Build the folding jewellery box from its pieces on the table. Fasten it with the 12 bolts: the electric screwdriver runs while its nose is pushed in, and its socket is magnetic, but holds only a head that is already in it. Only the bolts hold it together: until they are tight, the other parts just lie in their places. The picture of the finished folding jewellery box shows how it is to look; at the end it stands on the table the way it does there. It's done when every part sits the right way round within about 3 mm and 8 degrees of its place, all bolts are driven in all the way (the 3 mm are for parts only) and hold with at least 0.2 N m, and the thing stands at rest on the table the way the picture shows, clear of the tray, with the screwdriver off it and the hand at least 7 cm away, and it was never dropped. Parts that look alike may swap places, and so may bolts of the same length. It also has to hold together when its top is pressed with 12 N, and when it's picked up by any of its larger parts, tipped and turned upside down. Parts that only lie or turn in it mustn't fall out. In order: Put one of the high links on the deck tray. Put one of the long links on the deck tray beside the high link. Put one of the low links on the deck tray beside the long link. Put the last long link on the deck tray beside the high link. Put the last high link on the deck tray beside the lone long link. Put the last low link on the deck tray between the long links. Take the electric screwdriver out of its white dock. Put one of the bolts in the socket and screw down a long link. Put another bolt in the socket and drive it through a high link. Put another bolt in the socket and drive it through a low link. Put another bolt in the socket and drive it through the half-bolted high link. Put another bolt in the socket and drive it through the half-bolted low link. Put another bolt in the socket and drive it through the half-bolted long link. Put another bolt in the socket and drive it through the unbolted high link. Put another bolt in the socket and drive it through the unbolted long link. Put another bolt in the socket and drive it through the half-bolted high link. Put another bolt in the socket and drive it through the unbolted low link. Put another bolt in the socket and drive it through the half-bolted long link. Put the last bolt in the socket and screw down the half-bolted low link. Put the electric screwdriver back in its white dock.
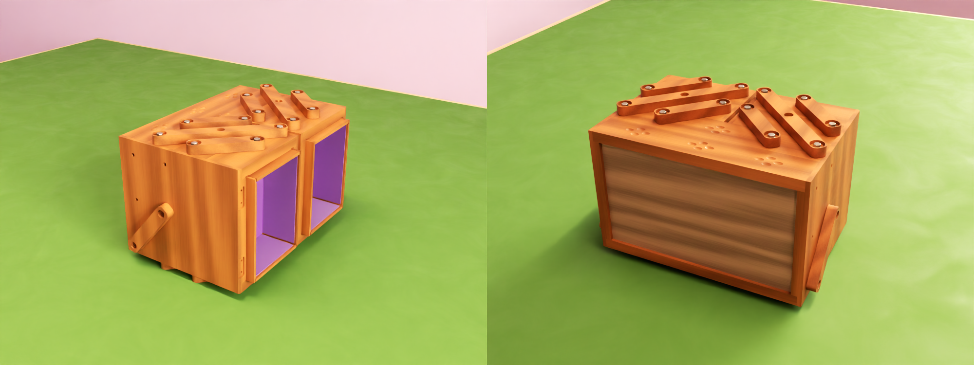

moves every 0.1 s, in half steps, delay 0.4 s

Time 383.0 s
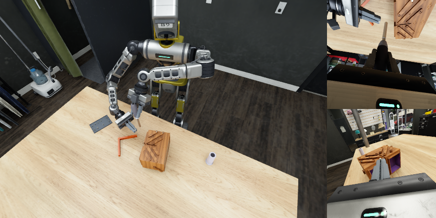C551 R449708377570509429429500429002e396698486 L453667376470585456582499443029e541619407

hold
hold
hold
hold
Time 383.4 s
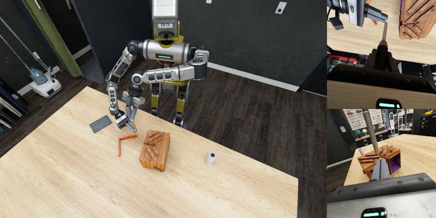C551 R449708377570509429429500429002e396698486 L447671375470584456582500443029e535621408

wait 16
R500496500
R500490500
R502486501
R501484503
R502484501
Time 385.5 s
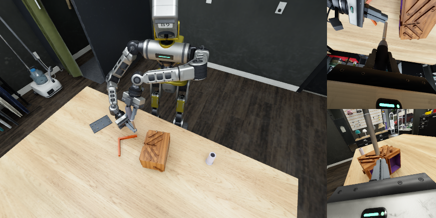C551 R449708377570509429429500429002e396698486 L447672376470585456582500443029e535621408

R503486499
R500486500498500499500
R500486500
R500484500
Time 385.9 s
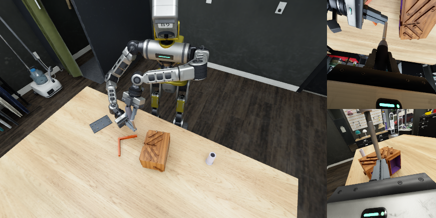C551 R449705377570509429429500429002e394696486 L447672376470584456582500443029e535621408

R500484500
hold
hold
R501496498
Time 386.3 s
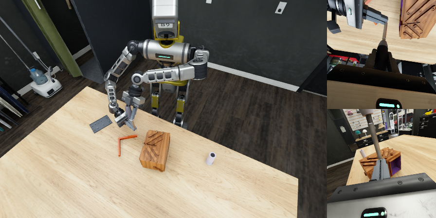C551 R449703377570509429429500429002e393695486 L447671375469584456582500443029e536621408

R503502499
R502506501
R502508501
R500506500
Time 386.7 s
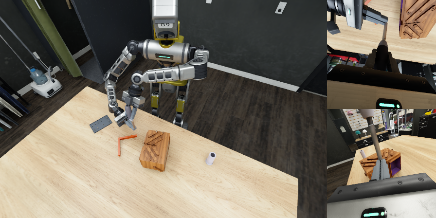C551 R449702377570509429429500429002e393695486 L447670375469584455582500443029e536621408

R500504500
hold
hold
hold
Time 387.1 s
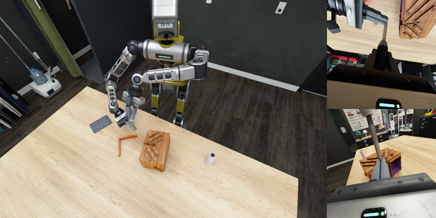C551 R449704377570508429429500429002e394696486 L447671375470584456582499443029e536621408

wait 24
R500500500500500500515
R500500500500500500511
hold
hold
